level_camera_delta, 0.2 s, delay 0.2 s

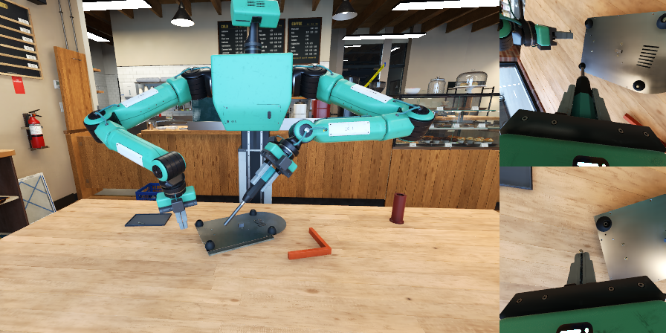R -217 367 706, 7 98 20, 95 -13 29, 2. L 26 231 699, -65 73 -23, 67 69 27, 28. Base. Camera 431, 0 24 97, 100 1 0

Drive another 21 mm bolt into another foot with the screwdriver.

R548498464500575507499 L504501501497502501472 B500500500
